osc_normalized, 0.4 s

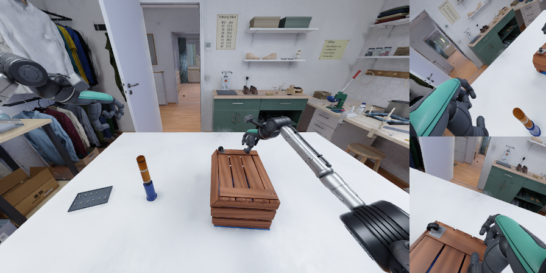R 695 -188 950, 2 34 -94, 100 -7 -1, 24, tips 16 20 107, 16 74 108, 6 44 74, -10 40 66, -22 39 60. L 568 306 1138, 17 -5 -98, -95 25 -18, 25, tips 16 -19 107, 16 -75 108, 7 -44 74, -10 -40 66, -21 -39 60. Base. Head 0 23. Camera 146 0 1330, 87 0 -49, 0 -100 0

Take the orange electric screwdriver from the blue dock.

[-0.016, -0.266, 0.151, -0.169, 0.005, 0.004, 0.51, 0.000, 0.000, 0.000, 0.000, 0.000, 0.000, 0.000, 0.000, 0.000, 0.000, 0.000, 0.000, 0.000, 0.000, 0.000, 0.000, 0.000, 0.000, 0.000, 0.000, 0.000, 0.49, 0.000, 0.000, 0.000, 0.000, 0.000, 0.000, 0.000, 0.000, 0.000, 0.000, 0.000, 0.000, 0.000, 0.000, 0.000, 0.000, 0.000, 0.000, 0.000, 0.000]
